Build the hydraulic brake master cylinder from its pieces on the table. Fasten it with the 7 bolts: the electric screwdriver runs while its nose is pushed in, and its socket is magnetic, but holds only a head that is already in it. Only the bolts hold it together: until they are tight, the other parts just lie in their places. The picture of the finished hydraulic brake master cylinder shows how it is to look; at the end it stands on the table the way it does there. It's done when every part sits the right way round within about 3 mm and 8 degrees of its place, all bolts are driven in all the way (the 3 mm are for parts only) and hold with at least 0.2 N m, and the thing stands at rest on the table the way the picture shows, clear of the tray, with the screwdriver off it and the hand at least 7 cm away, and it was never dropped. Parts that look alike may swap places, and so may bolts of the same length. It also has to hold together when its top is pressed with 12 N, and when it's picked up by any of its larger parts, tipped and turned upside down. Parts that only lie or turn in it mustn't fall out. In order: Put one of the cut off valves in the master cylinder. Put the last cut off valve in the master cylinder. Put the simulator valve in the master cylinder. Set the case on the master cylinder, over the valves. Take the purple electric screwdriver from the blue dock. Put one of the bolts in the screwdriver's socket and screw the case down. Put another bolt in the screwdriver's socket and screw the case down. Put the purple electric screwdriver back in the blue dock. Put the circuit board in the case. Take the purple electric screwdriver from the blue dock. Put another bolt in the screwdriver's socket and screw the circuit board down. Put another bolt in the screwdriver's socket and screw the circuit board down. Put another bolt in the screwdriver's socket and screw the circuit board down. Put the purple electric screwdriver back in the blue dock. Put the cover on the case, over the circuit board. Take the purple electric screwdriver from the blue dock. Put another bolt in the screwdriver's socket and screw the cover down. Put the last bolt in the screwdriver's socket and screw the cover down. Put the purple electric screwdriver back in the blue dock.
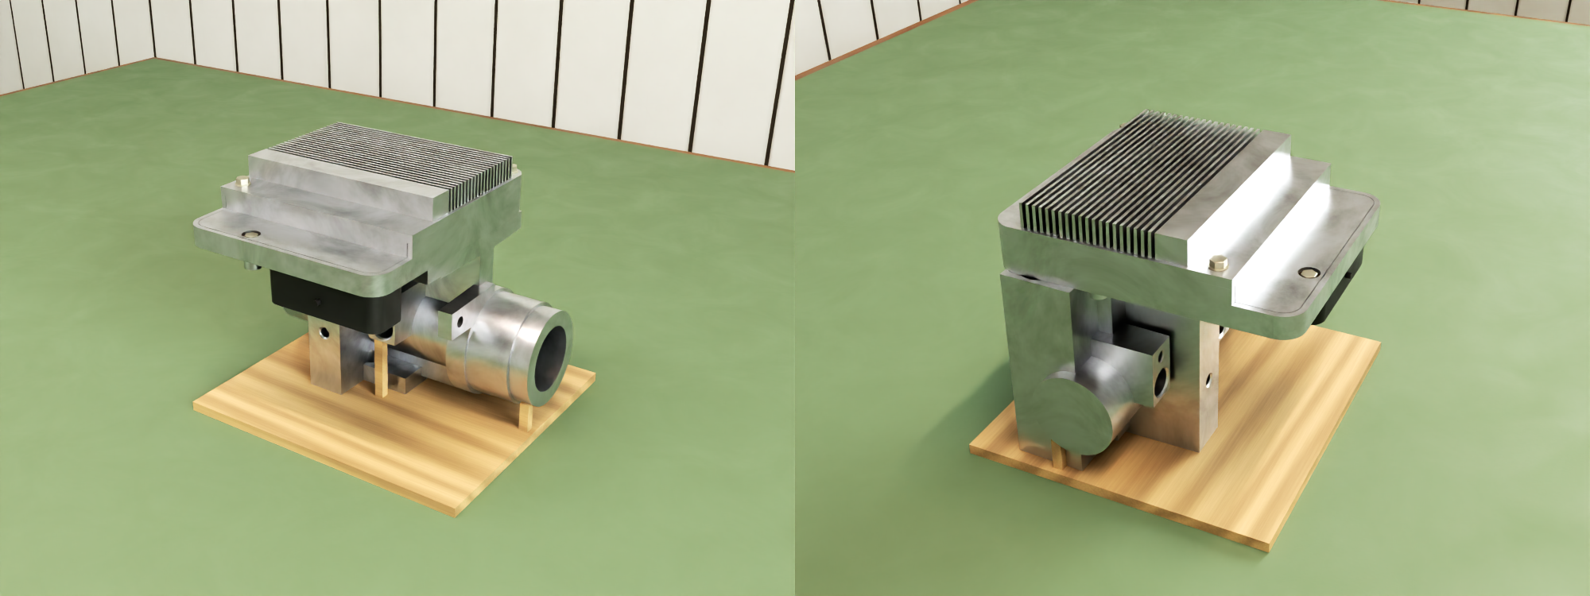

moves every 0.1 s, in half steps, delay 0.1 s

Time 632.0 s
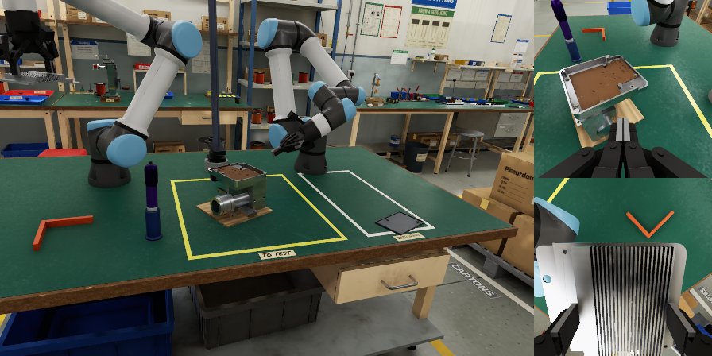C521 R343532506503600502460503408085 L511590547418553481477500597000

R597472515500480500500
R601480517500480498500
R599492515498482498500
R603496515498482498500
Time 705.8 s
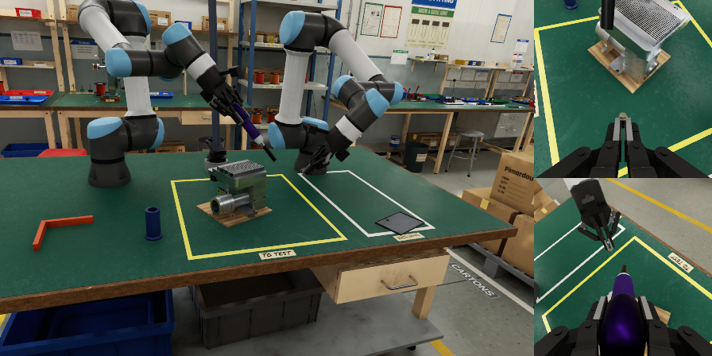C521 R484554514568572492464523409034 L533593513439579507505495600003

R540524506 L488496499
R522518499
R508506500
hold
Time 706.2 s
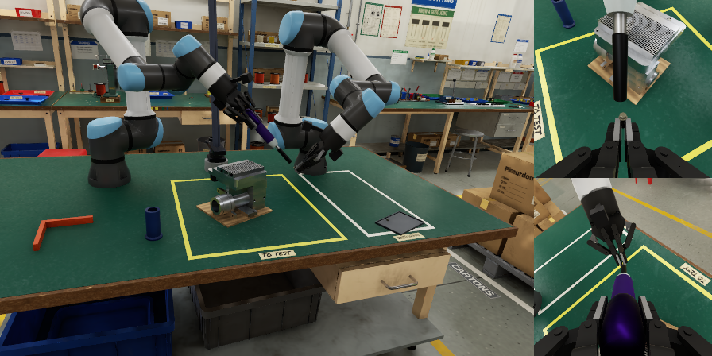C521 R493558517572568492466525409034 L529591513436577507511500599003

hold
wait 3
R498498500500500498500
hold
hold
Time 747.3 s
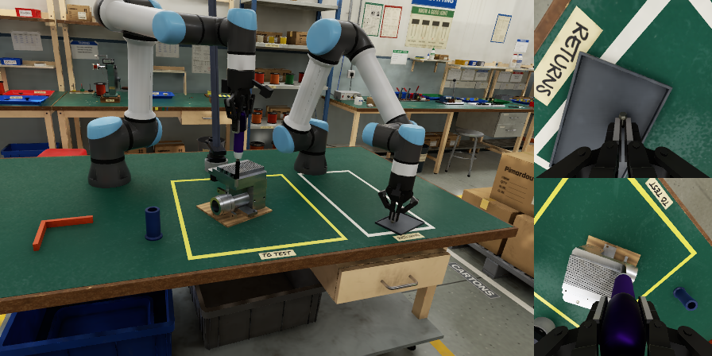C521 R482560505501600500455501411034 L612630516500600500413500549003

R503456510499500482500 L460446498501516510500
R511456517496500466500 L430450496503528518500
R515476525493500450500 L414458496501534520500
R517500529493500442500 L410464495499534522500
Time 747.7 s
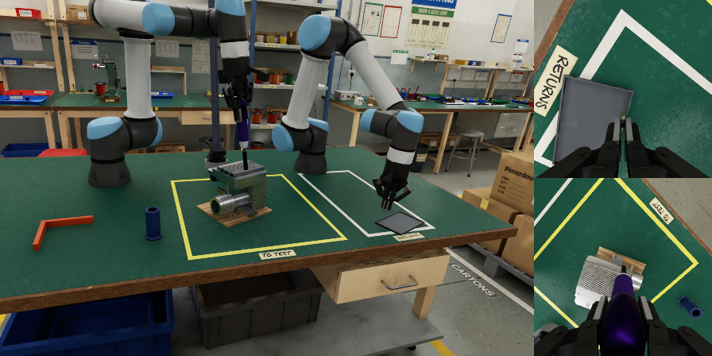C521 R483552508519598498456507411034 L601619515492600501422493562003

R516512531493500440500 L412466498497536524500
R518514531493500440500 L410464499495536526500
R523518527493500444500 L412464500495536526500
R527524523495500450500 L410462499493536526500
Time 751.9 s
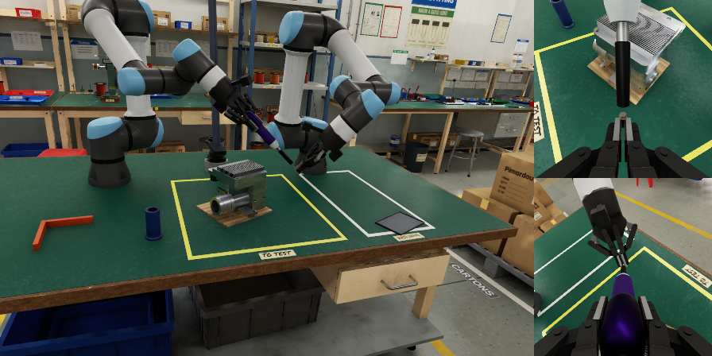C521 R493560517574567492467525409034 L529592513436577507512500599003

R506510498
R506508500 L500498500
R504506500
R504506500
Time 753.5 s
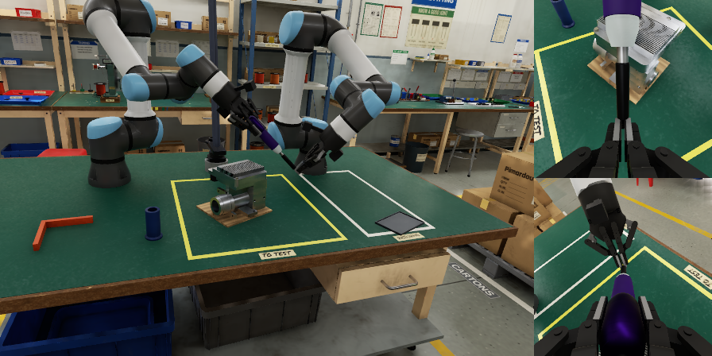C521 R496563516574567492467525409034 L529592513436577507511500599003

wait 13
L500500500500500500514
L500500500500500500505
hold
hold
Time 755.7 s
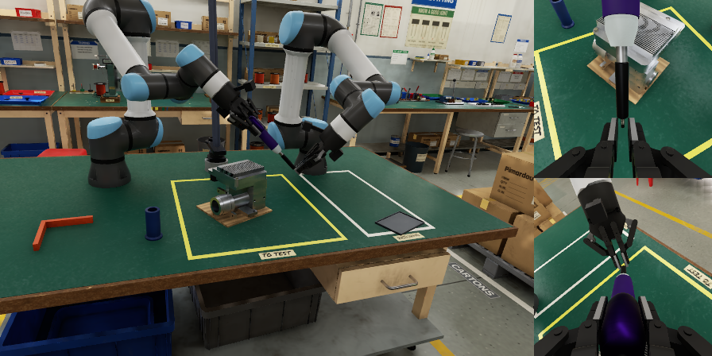C521 R495563517574567492467525409034 L529591513437577508513501599011

R470454547504502538500 L543466520471538486500
R474454569505500556500 L541470526465548482500
R476456579507500562500 L541472528465554480500
R480462577507500562500 L539474530467556480500
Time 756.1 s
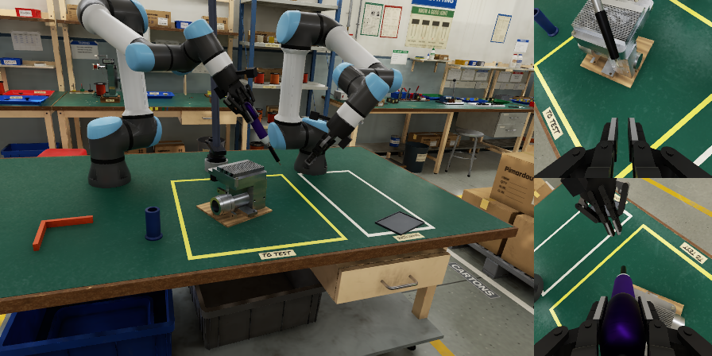C521 R489554526553584494461519410034 L538584517446584506538519591011

R482462579507498564500 L539472530469558480500
R485476565507498554500 L537474528473556481500
R490500546504500536500 L539474528473558479500
R495516524503500520500 L537474530475560479500
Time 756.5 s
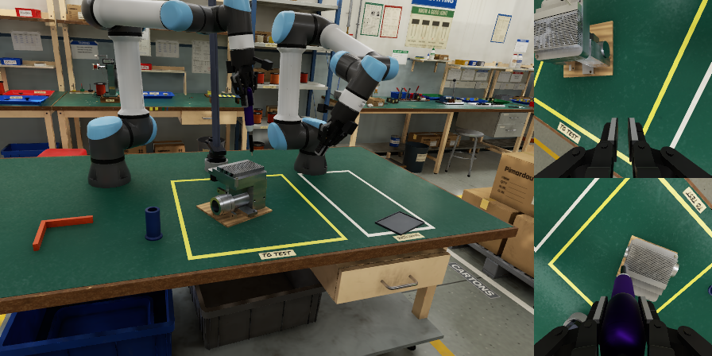C521 R485547542512599499456504410034 L546578523461592504574529560011

R497512510 L537474530479562477500
L537476530483560477500
R500498500 L537476530485560477500
L537476528487562477500
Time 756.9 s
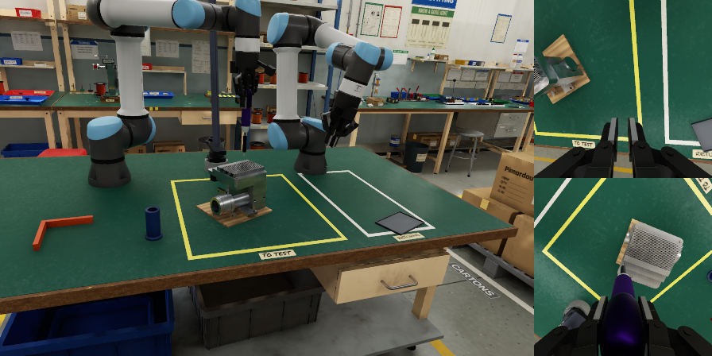C521 R484550545503600500455501410034 L555573530478597502596522516011

R500498500500500502500 L537474528491564478500
L533476526493558480500
L529480521495548482500
L519488515499532486500
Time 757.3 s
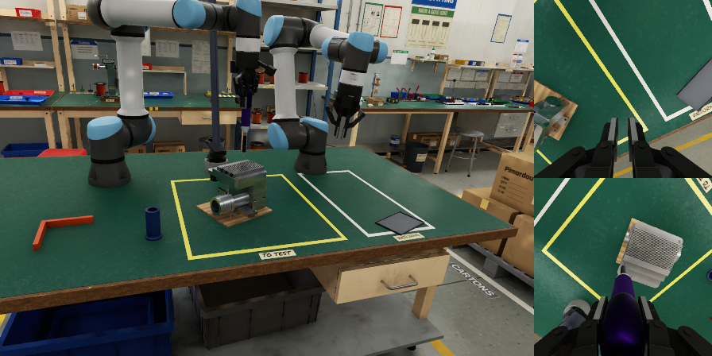C521 R484550545502600500455501410034 L562567536494600500595506469011

L510494506
L502498500500502498500
L500500500
hold
hold
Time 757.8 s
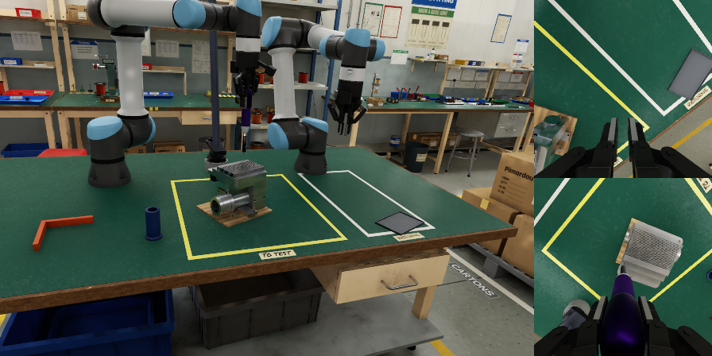C521 R484550545502600500455501410034 L565565538500600500590500456011

hold
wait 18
R500500500
R500508500
R500516500
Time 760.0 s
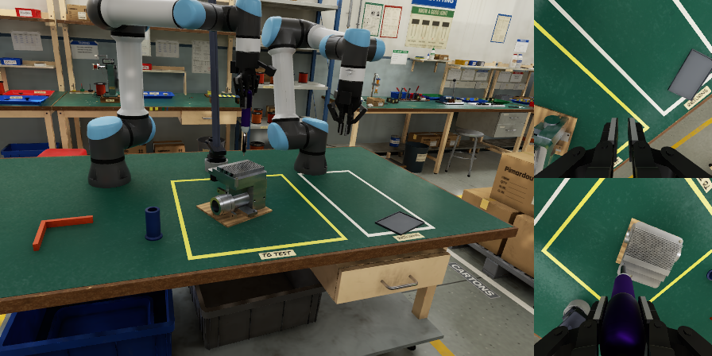C521 R484550545502600500455501410034 L565565538500600500590500456011

R502520498
R502520498
R500512500
R500502500
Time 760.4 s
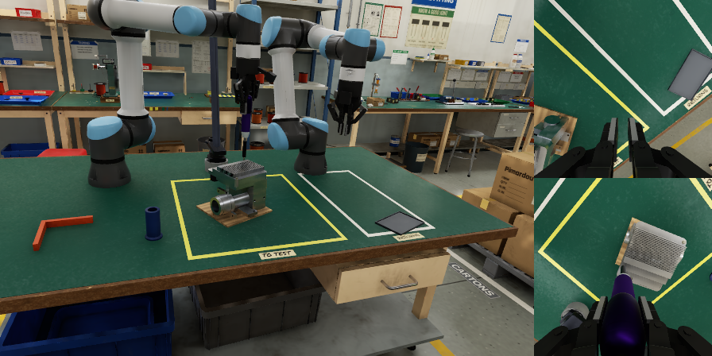C521 R484555545502600500455501410034 L565565538500600500590500456011

hold
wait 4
R498498500
hold
hold
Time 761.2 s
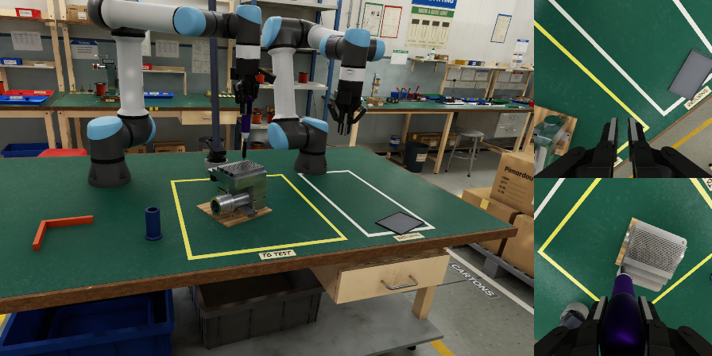C521 R484555545502600500455501410034 L565565538500600500590500456011

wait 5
R500500502
R500502502
R500504500
hold
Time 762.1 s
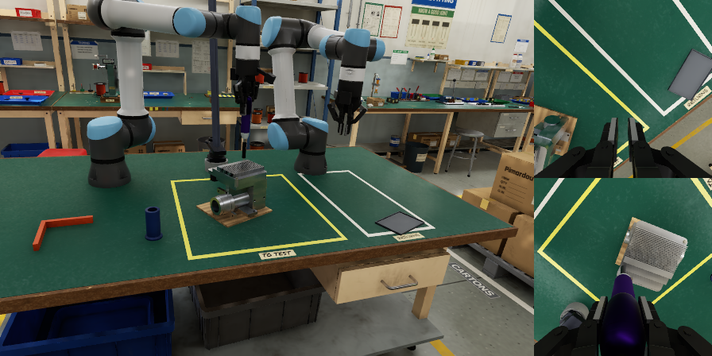C521 R484555545502600500455501410034 L565565538500600500590500456011

R500502500
R500504500
hold
hold
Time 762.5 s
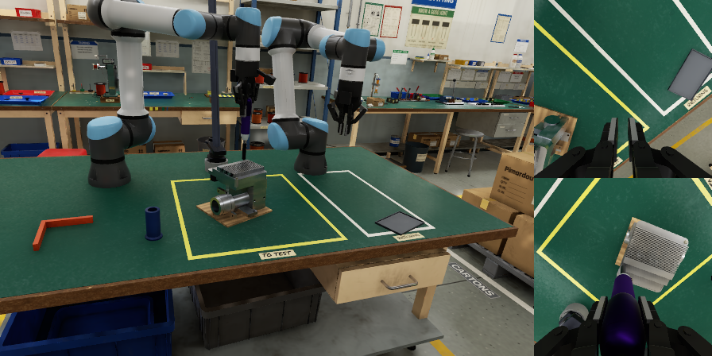C521 R484556545502600500455501410034 L565565538500600500590500456011

R500498500
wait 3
R500502500
R500506500
R500510500
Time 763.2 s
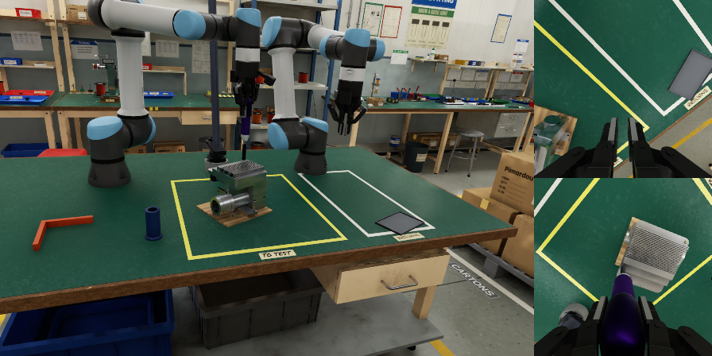C521 R484557545502600500455501410034 L565565538500600500590500456011

R500510500
R500510500
R500510500
hold
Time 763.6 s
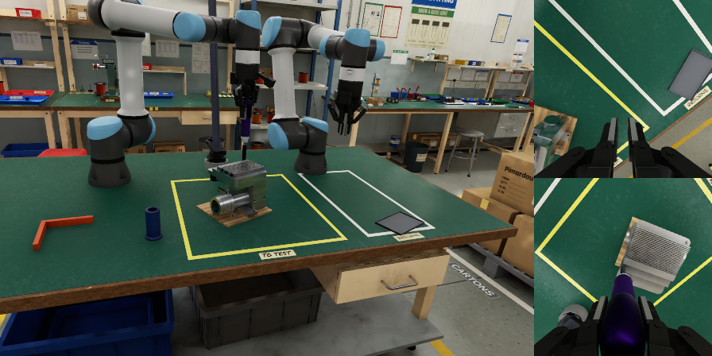C521 R484558545502600500455501410034 L565565538500600500590500456011

R500508500
hold
R500510500
hold
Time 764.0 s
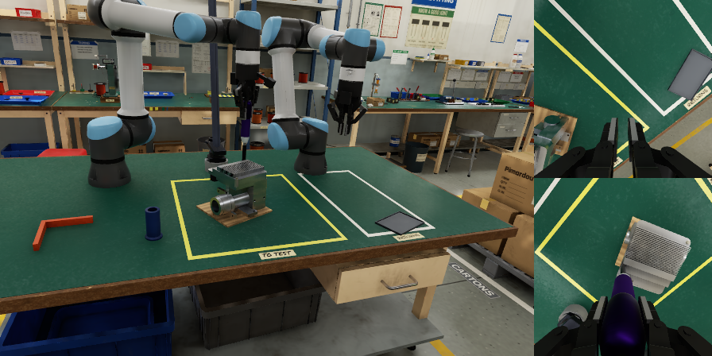C521 R484559545502600500455501410034 L565565538500600500590500456011

hold
hold
hold
R500510500
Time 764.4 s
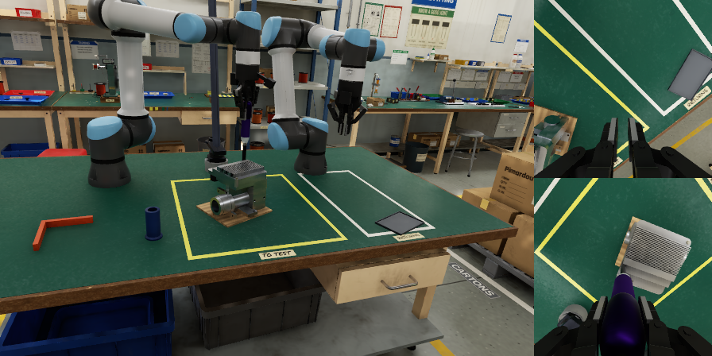C521 R484559545502600500455501410034 L565565538500600500590500456011

hold
hold
hold
hold
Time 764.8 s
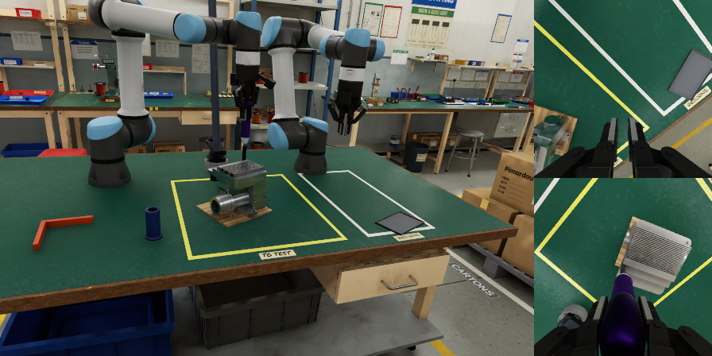C521 R484559545502600500455501410034 L565565538500600500590500456011

R500510500
hold
hold
hold
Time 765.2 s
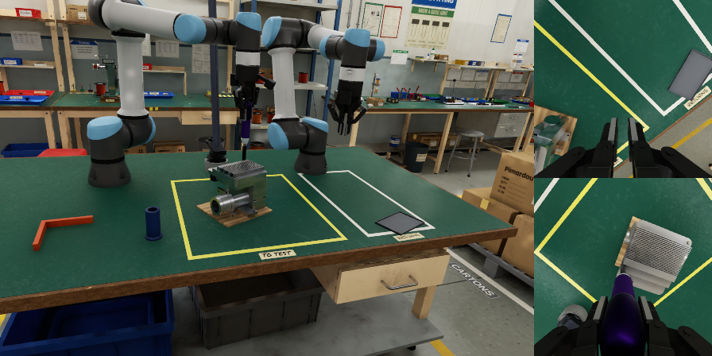C521 R484560545502600500455501410034 L565565538500600500590500456011

hold
hold
R500510500
hold
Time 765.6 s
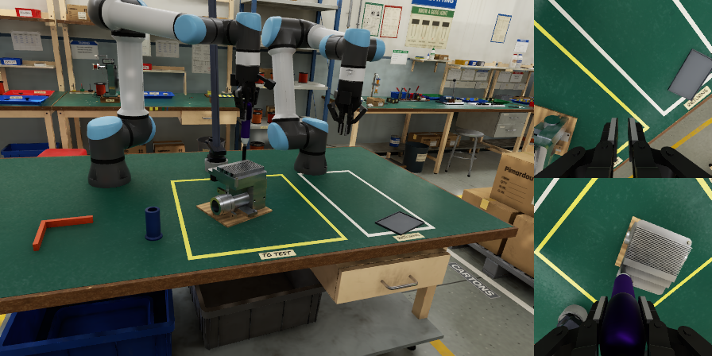C521 R484560545502600500455501410034 L565565538500600500590500456011

hold
hold
hold
hold
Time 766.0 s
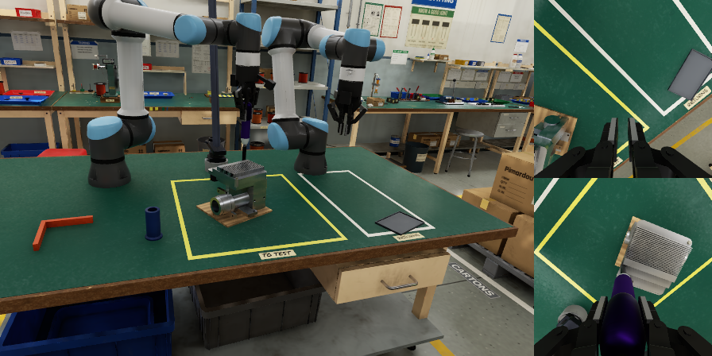C521 R484560545502600500456501410034 L565565538500600500590500456011

R498508500
hold
R500508500
hold
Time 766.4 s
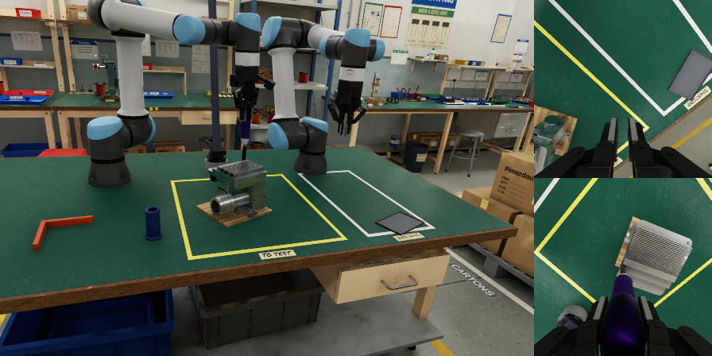C521 R484560545502600500456501410034 L565565538500600500590500456011

hold
hold
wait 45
R500488502
R502462502
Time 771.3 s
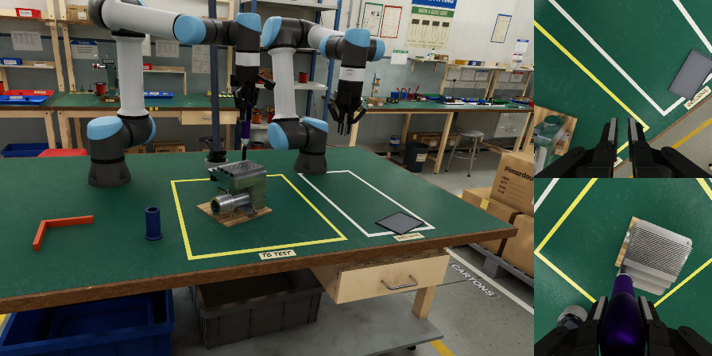C521 R484560545502600500455501410034 L565565538500600500590500456011

R494438494
R483424481
R464438456
R447470433
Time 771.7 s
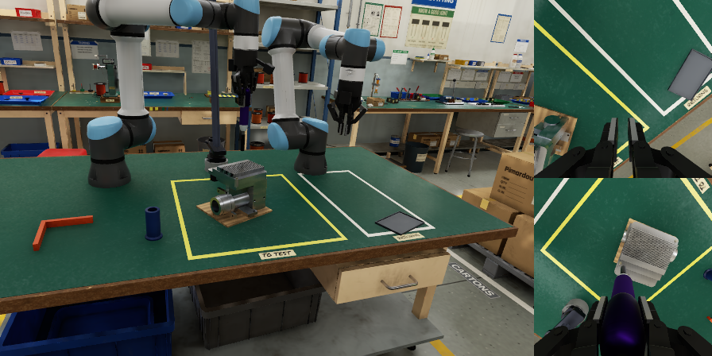C521 R482547542502600500456501410034 L565565538500600500590500456011

R438490421
R436496421
R436498421
R436498421
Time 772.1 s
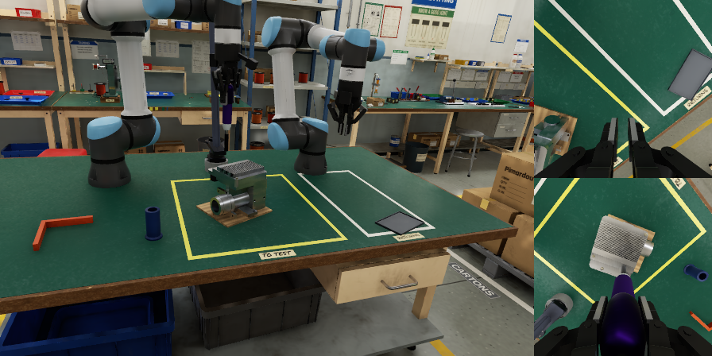C521 R469544525502600500456501410034 L565565538500600500590500456011

R438496423
R436498421
R434498419
R436498421
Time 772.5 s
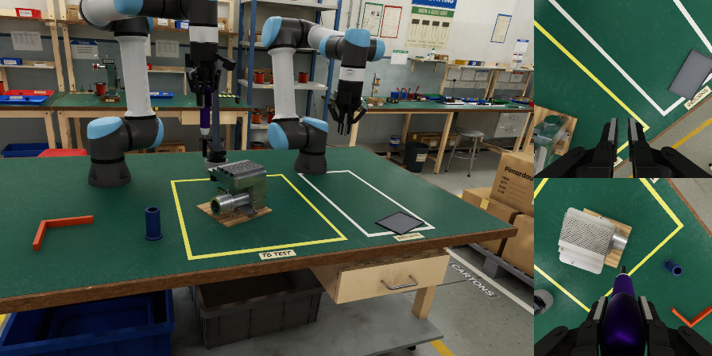C521 R454545507502600500455501410034 L565565538500600500590500456011

R436500421
R436506421
R440512421
R442520421
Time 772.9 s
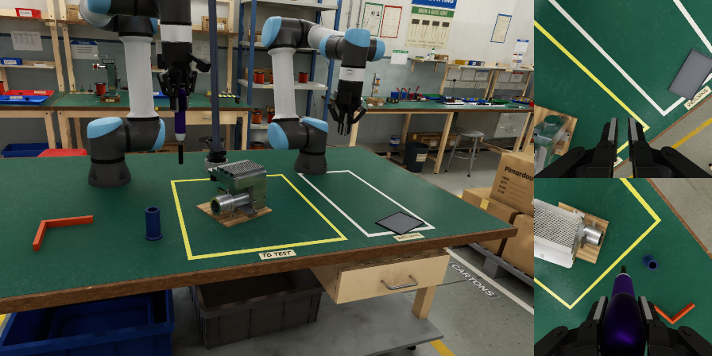C521 R440545490502600500455501410034 L565565538500600500590500456011

R446536427
R451554439
R464568458
R475578473
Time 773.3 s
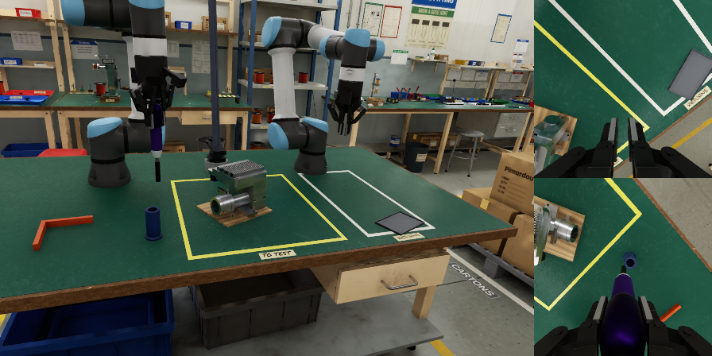C521 R429555475502600500455501411034 L565565538500600500590500456011

R485570485498500500500
R492554496
R498532500
hold
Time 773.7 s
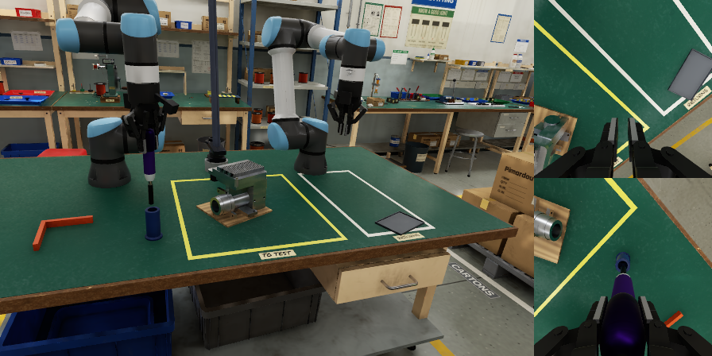C521 R426569473502600500455501410034 L565565538500600500590500456011

hold
hold
hold
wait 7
R500502500
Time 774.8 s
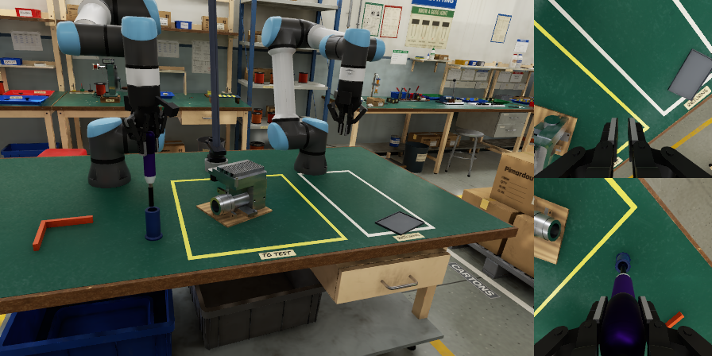C521 R426570473502600500455501410034 L565565538500600500590500456011

R502518502
R504536504
R502550502
R500554500
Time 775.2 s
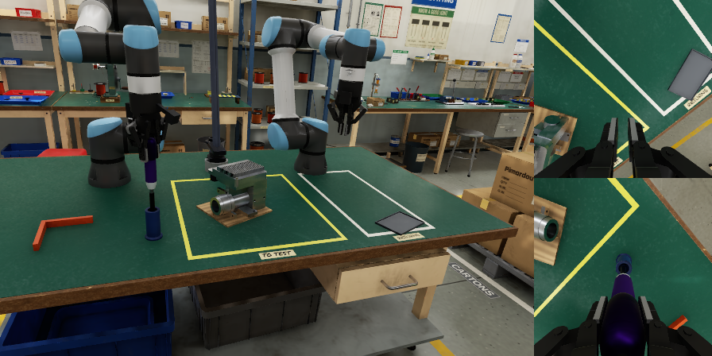C521 R426576473502600500455501410034 L565565538500600500590500456011

R500554500
R500550502
R500542502
R500534502
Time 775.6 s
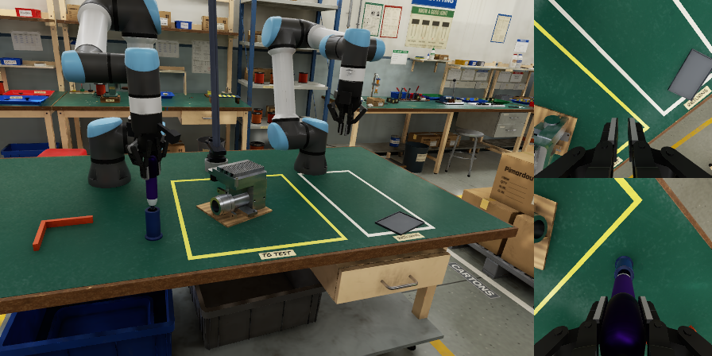C521 R426588473502600500455501410034 L565565538500600500590500456011

R500522502
R500516500
hold
R502502502502500498500
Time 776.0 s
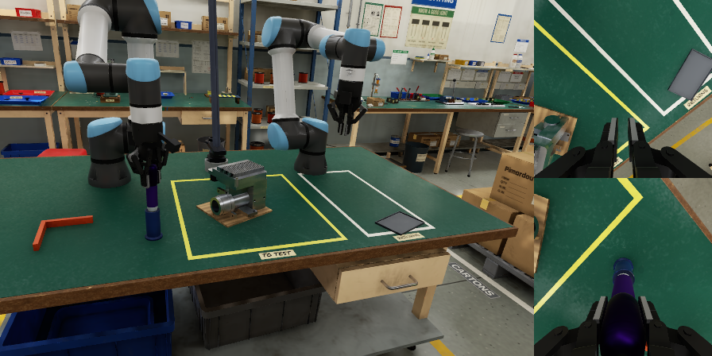C521 R426593473502600499455500410034 L565565538500600500590500456011

hold
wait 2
R502502502502500498522
hold
hold
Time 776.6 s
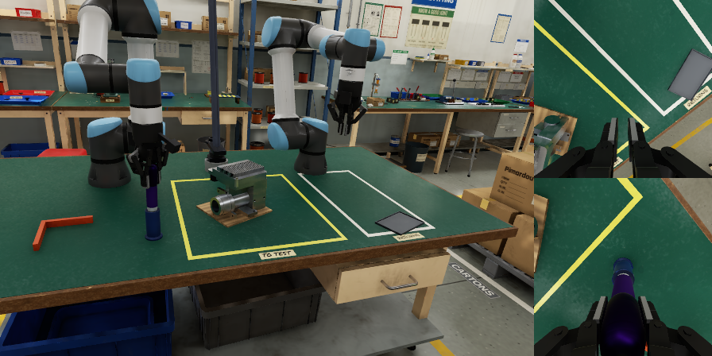C521 R426593473502600499455500410037 L565565538500600500590500456011

hold
hold
hold
hold
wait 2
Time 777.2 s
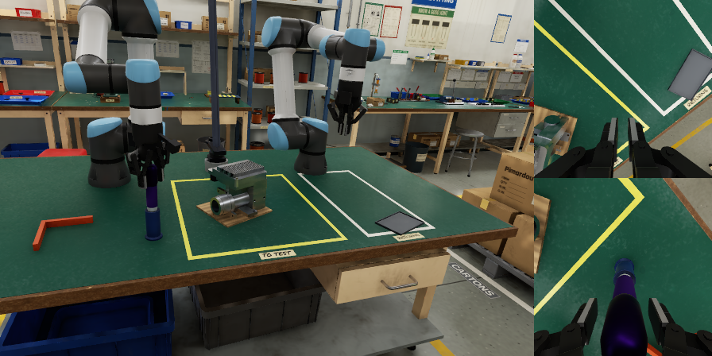C521 R427593473503600500455501410056 L565565538500600500590500456011

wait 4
R500488500 L500500500500500500509
R500466500
R502442498 L500500500500500500509
R502424498
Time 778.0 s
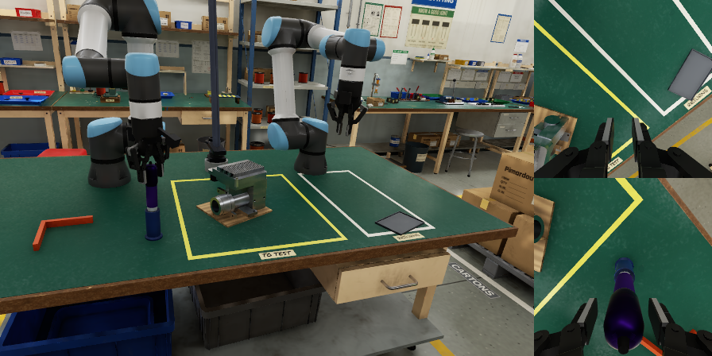C521 R427588473503600500455501410056 L565565538500600500590500456028

R500412498 L500500500500500500510
R500408498
R500410500 L500500500500500500509
R500412502
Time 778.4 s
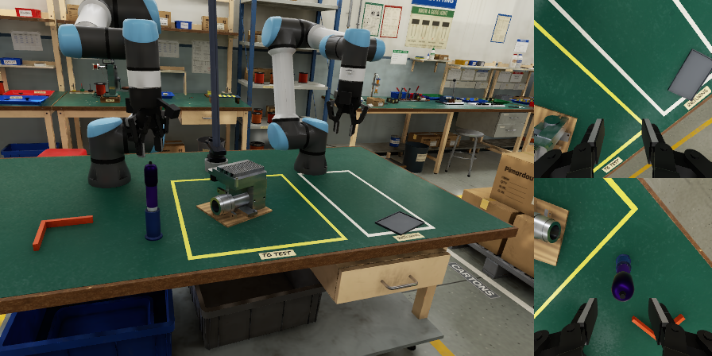C521 R427569473503600499455500410056 L565565538500600500590500456049

R500424502 L500500500500500500508
R500442500
R502464500
hold
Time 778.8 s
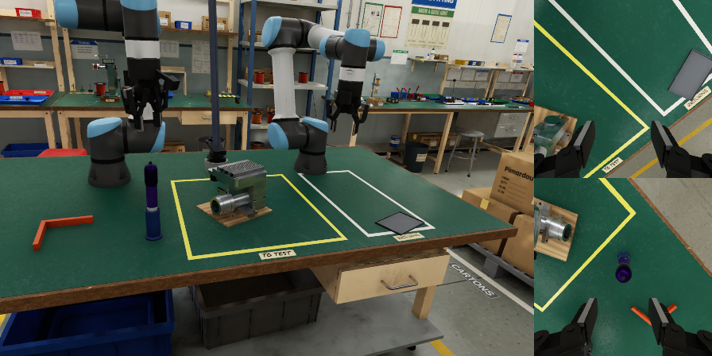C521 R427554473503600499455500411056 L565565538500600500590500456060

R500498500
hold
hold
hold
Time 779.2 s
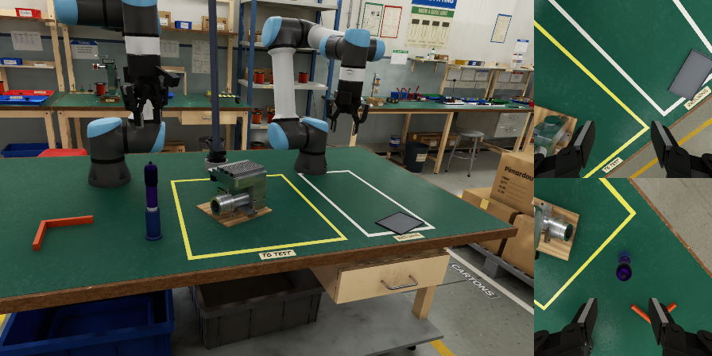C521 R427553473503600500455501410056 L565565538500600500590500456060

hold
hold
hold
hold
